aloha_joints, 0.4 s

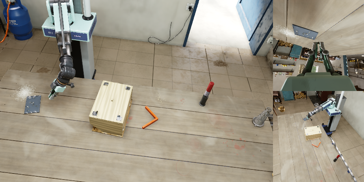R joints -20 80 71 71 -35 -80 -103, 660 89 135, 23 -52 -82, 79 60 -15, 6. Torso joints 695. Base. Camera 1567 638 1339, -66 -1 -75, -10 99 8
[-0.354, 1.399, 0.071, 0.071, -0.609, -1.389, -1.796, 0.06, 0.695, 0.000, 0.000, 0.000]

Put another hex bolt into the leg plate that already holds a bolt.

[-0.381, 1.510, 0.110, 0.110, -0.298, -1.534, -2.059, 0.00, 0.695, 0.000, 0.000, 0.000]
